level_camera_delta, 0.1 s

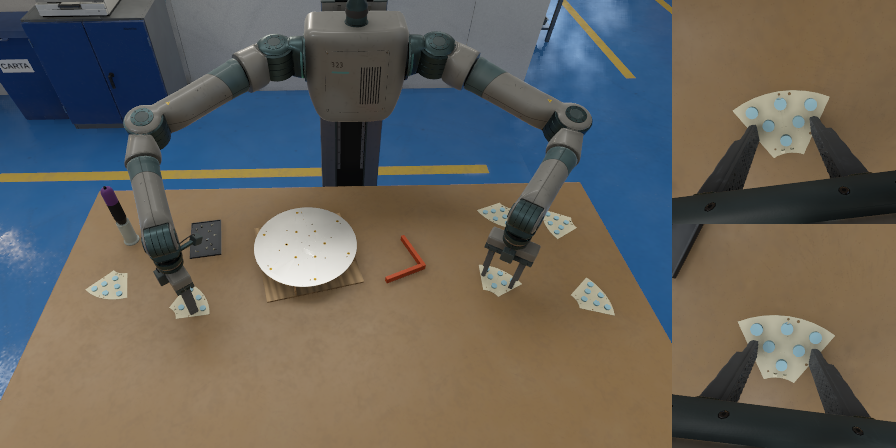R -423 1087 702, 0 100 0, 61 0 -79, 70. L 470 1086 778, 0 100 0, 84 0 -54, 70. Base. Camera 1109, 0 74 67, 100 0 0

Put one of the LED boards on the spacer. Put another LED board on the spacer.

R500508499 L500507500
